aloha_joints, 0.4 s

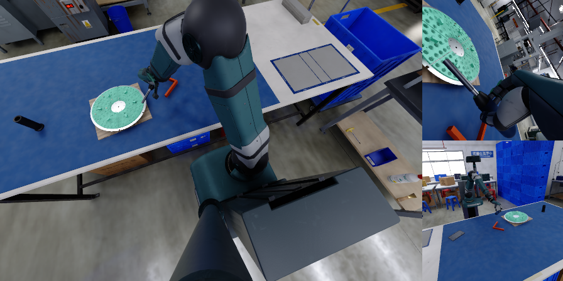R joints -26 23 115 -9 -26, 591 260 146, 37 -12 -92, 67 72 17, 24, tips 16 29 123, 21 68 125, 5 69 125. Torso joints 541. Base. Camera -7 155 707, 34 -12 -93, -33 -95 0
[-0.458, 0.404, 2.005, -0.157, -0.458, 0.25, 0.016, 0.029, 0.123, 0.021, 0.068, 0.125, 0.005, 0.069, 0.125, 0.541, 0.000, 0.000, 0.000]

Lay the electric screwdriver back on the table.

[-0.349, 0.335, 2.089, -0.035, -0.252, 0.09, 0.018, 0.053, 0.115, 0.020, 0.050, 0.120, 0.005, 0.062, 0.122, 0.541, 0.000, 0.000, 0.000]
